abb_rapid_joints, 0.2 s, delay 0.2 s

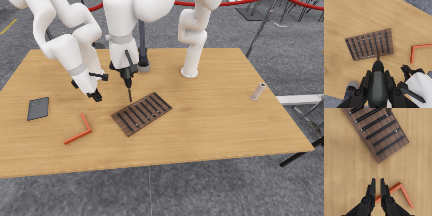R joints 57 -35 -55 159 -19 34 -72, 400 -243 897, 14 32 -94, 99 0 15, 10. L joints 23 17 31 85 -9 82 76, 428 -79 1062, -2 2 -100, 38 -93 -2, 30. Camera 1005 -18 1514, -63 11 -77, 11 99 6
T_ROB_R: MoveAbsJ [57.3,-34.9,-55.4,158.8,-18.5,33.5,-72.1], vmax, fine, tool0;
T_ROB_R: g_MoveTo 10.5;
T_ROB_L: MoveAbsJ [22.9,17.5,30.5,84.7,-8.6,81.5,76.0], vmax, fine, tool0;
T_ROB_L: g_MoveTo 29.9;

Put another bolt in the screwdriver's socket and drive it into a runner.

T_ROB_R: MoveAbsJ [42.6,-40.3,-53.2,156.9,-29.8,45.6,-82.3], vmax, fine, tool0;
T_ROB_L: MoveAbsJ [28.1,29.8,29.1,65.1,-13.7,89.5,76.5], vmax, fine, tool0;
T_ROB_L: g_MoveTo 0.0;
